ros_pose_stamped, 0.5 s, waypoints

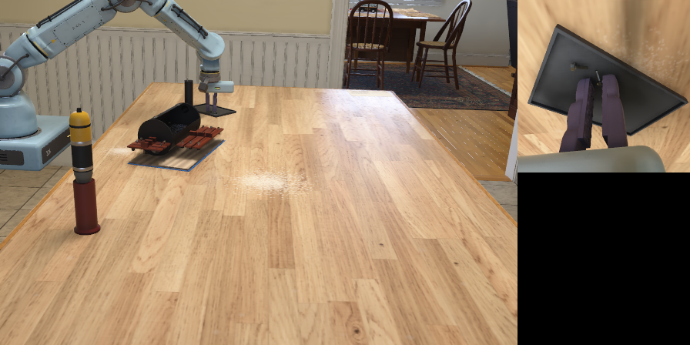R 613 260 20, 0 0 -100, -99 -11 0, 10. Base. Camera 844 -1648 488, -3 94 -34, 100 4 3
pose: {position: {x: 0.6125, y: 0.2596, z: 0.0201}, orientation: {x: -0.744, y: 0.668, z: 0.000, w: 0.001}}
gripper: {position: 0.0100}
base: {forward: 0.0000, left: 0.0000, turn_left: 0.000}

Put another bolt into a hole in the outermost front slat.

pose: {position: {x: 0.6105, y: 0.2647, z: 0.0339}, orientation: {x: -0.742, y: 0.663, z: -0.077, w: -0.070}}
base: {forward: 0.0001, left: -0.0006, turn_left: 0.000}
